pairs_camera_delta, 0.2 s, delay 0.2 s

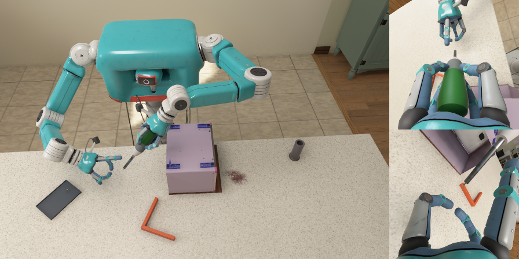R -314 163 1147, 83 42 37, -3 70 -71, 8, tips 0 -11 110, 96 0 109, 0 11 110, -96 0 109. L -176 45 1069, -58 68 44, -52 -73 44, 27, tips 0 23 122, 21 0 123, 0 -18 122, -21 0 122. Base. Camera 1088, -1 -65 -76

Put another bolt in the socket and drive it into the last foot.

R: position x=-39 y=-6 z=-4 rotation rx=-13.4 ry=-16.2 rz=-1.4 grip=+1 thumb thumb_x=+0 thumb_y=+0 thumb_z=+1 index index_x=+1 index_y=+0 index_z=+0 middle middle_x=+0 middle_y=+1 middle_z=+1 ring ring_x=+0 ring_y=+0 ring_z=+0 | L: position x=+72 y=-52 z=-24 rotation rx=+4.6 ry=+1.0 rz=-3.5 grip=-14 thumb thumb_x=+0 thumb_y=-24 thumb_z=-13 index index_x=-40 index_y=-3 index_z=-31 middle middle_x=+2 middle_y=+38 middle_z=-32 ring ring_x=+38 ring_y=-4 ring_z=-28 | base forward=+0 left=+0 turn_left=+0.0
